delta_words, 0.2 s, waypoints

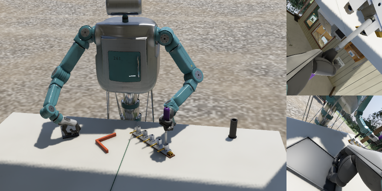R -439 1079 1722, 8 100 2, 97 -9 22, 4, tips 17 33 106, 18 61 108, 6 43 74. L 135 897 1493, 45 -1 -89, 89 12 45, 0, tips 35 -64 103, 20 -37 68, 5 -37 67. Base. Camera 1841, -1 43 90, 100 2 0

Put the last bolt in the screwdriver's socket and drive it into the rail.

R right 3 up 1 near 5 ccw 1 open 1t500500500i500500500m500500500 L right 0 tipaway 0t499498499i501492489m501490489
